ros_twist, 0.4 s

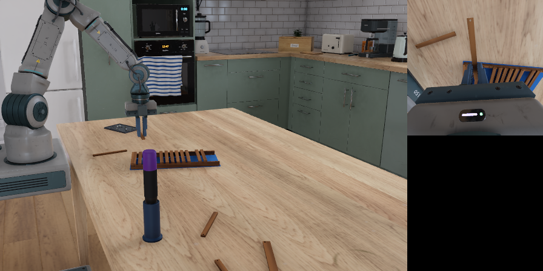R 454 48 88, 0 1 -100, 99 -10 0, 10. Base. Camera 53 -1487 513, 38 89 -27, 92 -39 0

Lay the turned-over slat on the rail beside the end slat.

twist: {linear: {x: -0.001, y: -0.204, z: -0.050}, angular: {x: -0.01, y: 0.00, z: -0.30}}
gripper: {position: 0.008}
cmd_vel: {linear: {x: 0.000, y: 0.000}, angular: {z: 0.000}}
